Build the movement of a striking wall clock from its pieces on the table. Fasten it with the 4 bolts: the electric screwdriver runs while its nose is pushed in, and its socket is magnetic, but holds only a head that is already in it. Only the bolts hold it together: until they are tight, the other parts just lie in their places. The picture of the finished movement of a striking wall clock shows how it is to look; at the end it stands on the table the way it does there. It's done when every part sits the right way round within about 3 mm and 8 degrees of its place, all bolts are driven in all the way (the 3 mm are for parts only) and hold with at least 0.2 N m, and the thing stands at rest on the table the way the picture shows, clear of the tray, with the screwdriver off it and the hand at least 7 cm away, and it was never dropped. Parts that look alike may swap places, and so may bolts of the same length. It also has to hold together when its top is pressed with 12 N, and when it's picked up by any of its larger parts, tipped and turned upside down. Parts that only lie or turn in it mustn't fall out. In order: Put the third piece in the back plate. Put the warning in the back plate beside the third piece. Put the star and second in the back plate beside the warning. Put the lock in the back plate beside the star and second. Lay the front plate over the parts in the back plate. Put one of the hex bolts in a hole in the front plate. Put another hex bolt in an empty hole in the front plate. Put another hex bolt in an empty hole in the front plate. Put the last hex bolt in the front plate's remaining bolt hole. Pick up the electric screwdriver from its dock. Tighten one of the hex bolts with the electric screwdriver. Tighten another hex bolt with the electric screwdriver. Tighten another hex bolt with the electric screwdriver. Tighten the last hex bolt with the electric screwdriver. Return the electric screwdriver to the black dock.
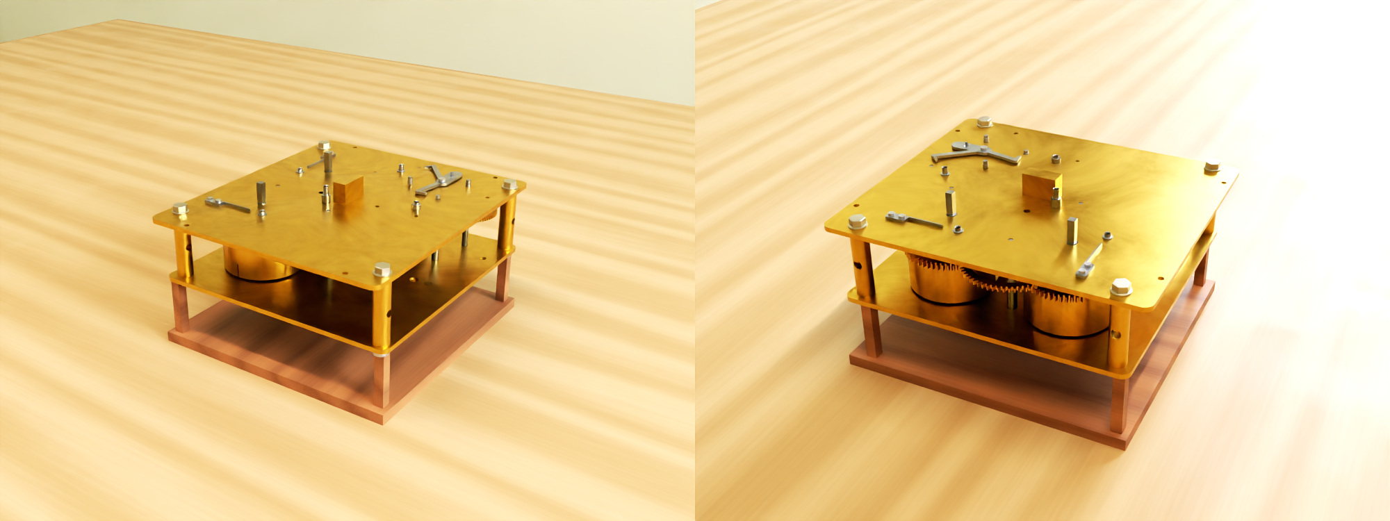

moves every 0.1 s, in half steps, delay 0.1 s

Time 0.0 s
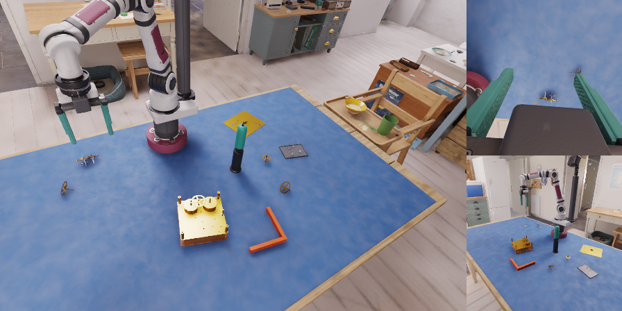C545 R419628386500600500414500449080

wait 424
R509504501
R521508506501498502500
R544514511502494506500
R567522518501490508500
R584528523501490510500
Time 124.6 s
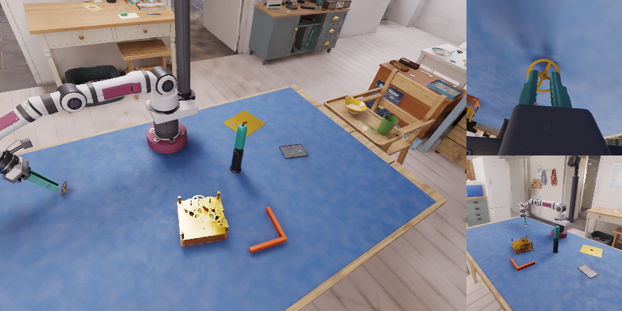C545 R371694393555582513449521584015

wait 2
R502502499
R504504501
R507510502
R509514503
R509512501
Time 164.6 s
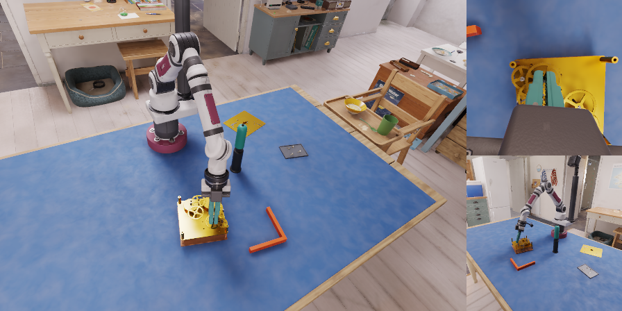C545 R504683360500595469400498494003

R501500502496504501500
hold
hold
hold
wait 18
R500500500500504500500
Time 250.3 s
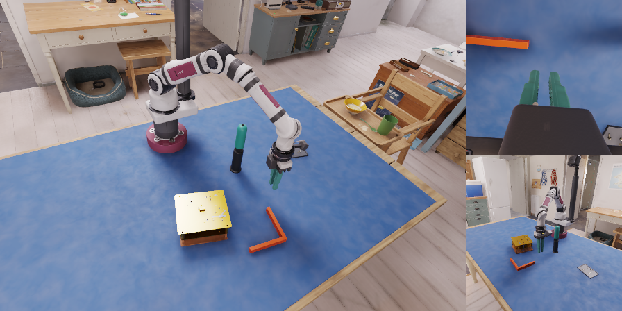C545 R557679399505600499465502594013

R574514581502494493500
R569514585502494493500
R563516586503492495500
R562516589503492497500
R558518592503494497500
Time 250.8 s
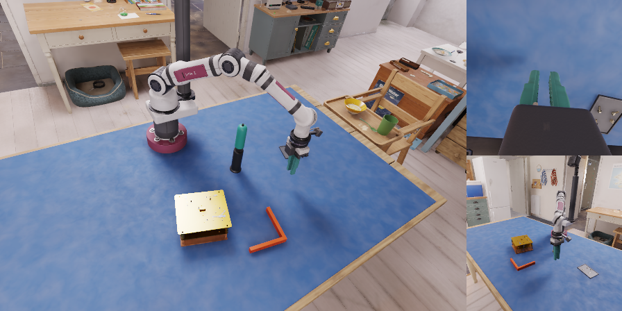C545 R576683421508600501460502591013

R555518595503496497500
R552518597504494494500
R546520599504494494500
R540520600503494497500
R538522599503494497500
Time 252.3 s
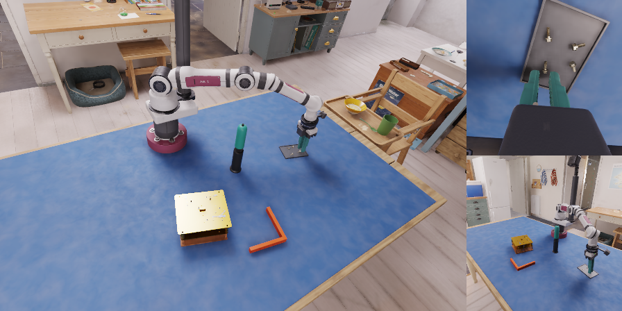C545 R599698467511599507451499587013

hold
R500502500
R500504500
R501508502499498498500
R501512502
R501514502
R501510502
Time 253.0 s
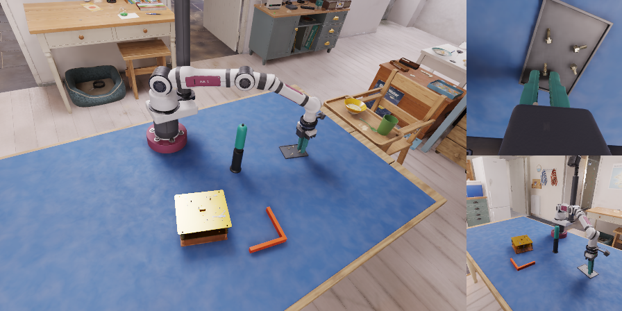C545 R599700468511599506451500587013

R501506502
hold
hold
R501500497502498499487
hold
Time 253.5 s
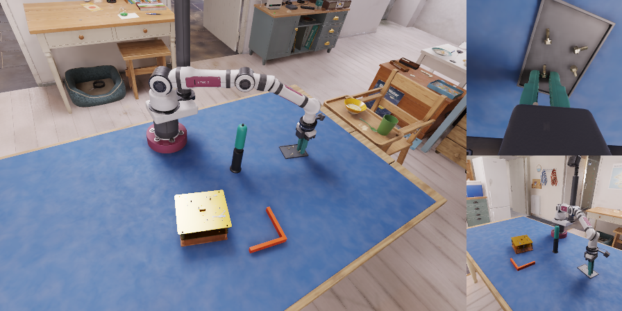C545 R599701468512599507450500587013

R500500500500500500500
hold
hold
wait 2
R500494500
R500488500
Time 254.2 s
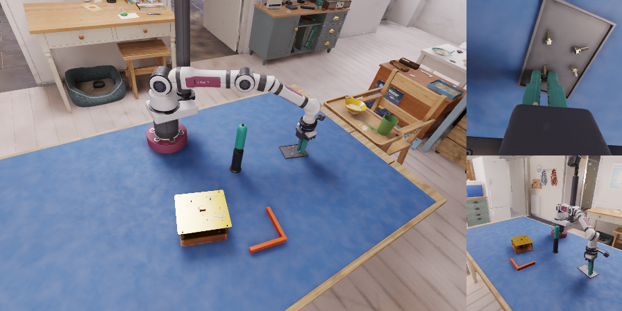C545 R599701468512599507450500587009

R500480500
R500474500
R498478501
R498484501
R500492500
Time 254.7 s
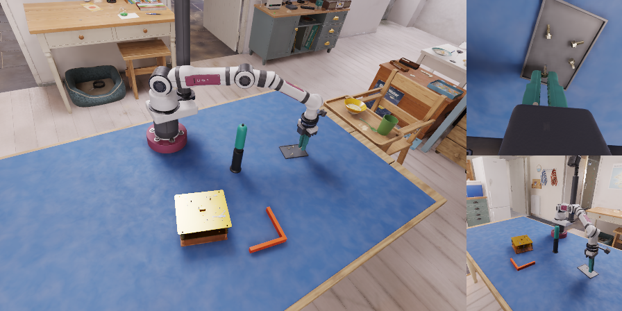C545 R599695468512599507450500587009

hold
hold
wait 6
R499498496
R492496484503500501500
R484494465506502504500
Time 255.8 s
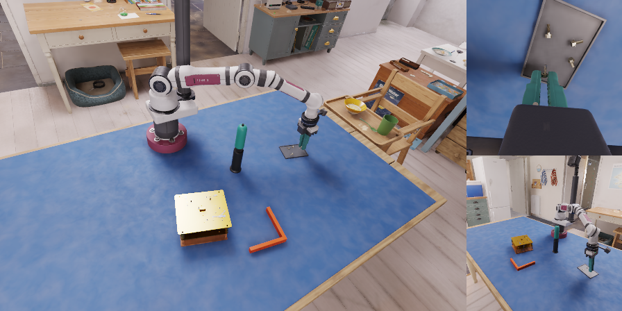C545 R599695467512599507450500587009

R472486442509502508500
R461482422514502510500
R453480417518504511500
R448480414520504510500
R445480413519502506500
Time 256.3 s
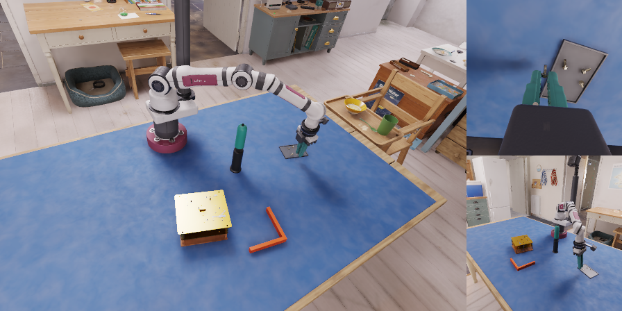C545 R591691451506598518453487587009

R442480416520504504500
R441478419524504502500
R439476419525504500500
R436476422526506495500
R435476425527508491500
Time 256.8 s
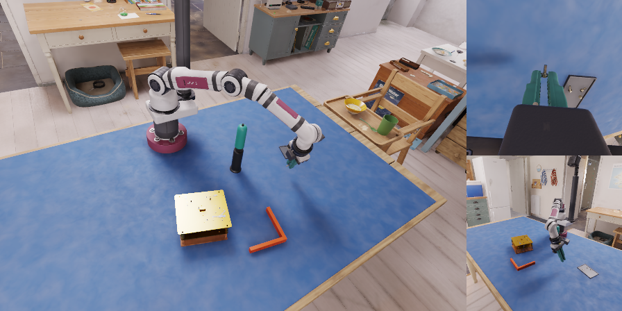C545 R575685428506592538456468584009

R435476427525508487500
R436476429524510483500
R436476429523512480500
R436478429521512476500
R435480427520512472500
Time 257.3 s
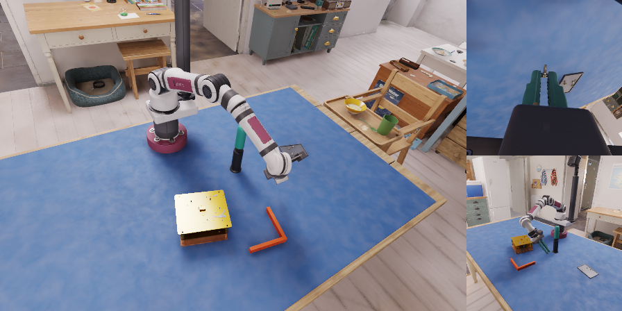C545 R557678408524579557458456579009

R433480427518516471500
R431480428513518468500
R430482431509520465500
R429484433507522464500
R426484432502522463500
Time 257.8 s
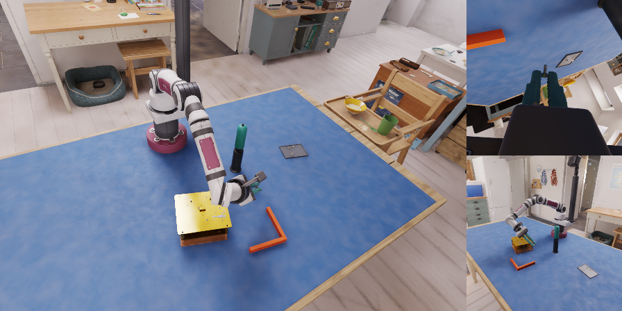C545 R538673388555558560457458580009

R425486433499524465500
R423490433495526466500
R420492432491528467500
R417492435489528468500
R414496440488528470500
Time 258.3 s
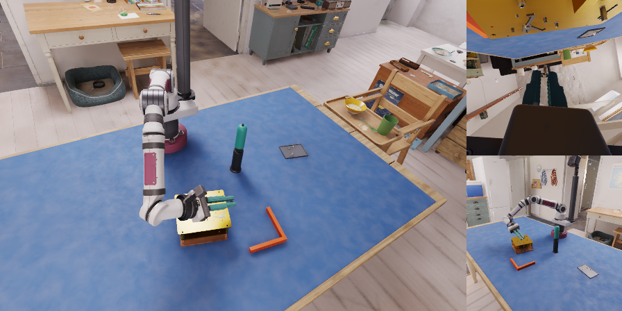C545 R516669369584535541466475591009

R411498443486530471500
R410500446485532473500
R412504452482532477500
R423514460483528480500
R440526472487520485500
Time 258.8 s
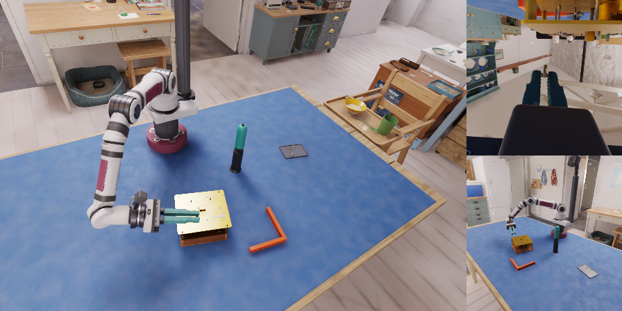C545 R491669354598514511490495599009

R468536486494510494500
R492540496
R502532499
R503518501
R501508502
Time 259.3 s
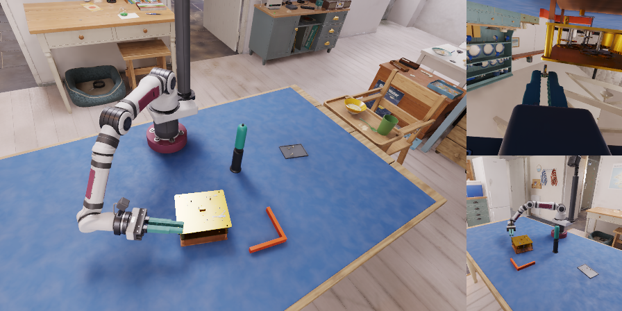C545 R482677350600508501499502600009

R500502500
hold
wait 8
R501502502
hold
R500502500
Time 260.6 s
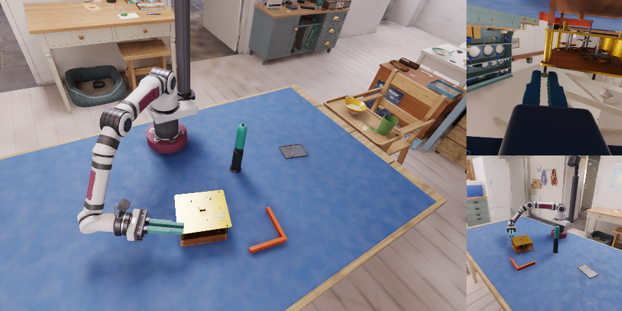C545 R482678351600508501499502600009

R500502500
hold
R501502502
R500502500
hold
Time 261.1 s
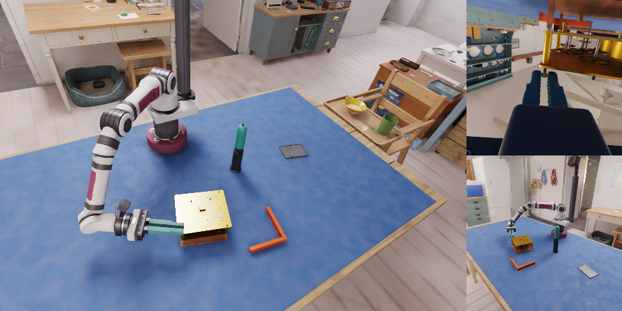C545 R482679351600508501499502600009

R500502500
hold
hold
hold
hold
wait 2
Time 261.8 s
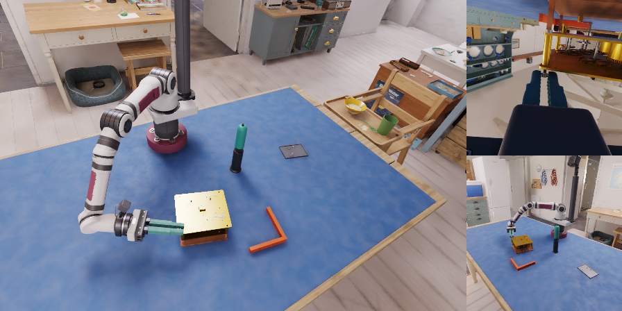C545 R482679351600509501499502600009

hold
hold
hold
R500502500
R500504500
R500506500
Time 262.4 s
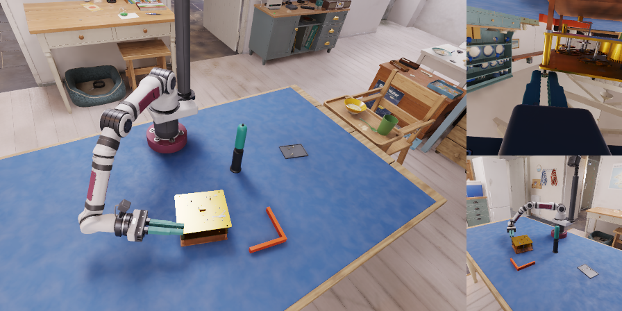C545 R482679351600508501499502600009

R500506500500502500515
R500504500500502500504
hold
hold
hold
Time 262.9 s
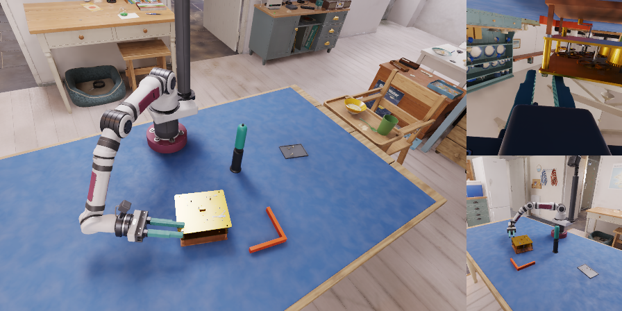C545 R482680351600508500500502600014

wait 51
R496496499
R487490500
R493478504503496501500
R508464512506490504500
R537458521510482509500
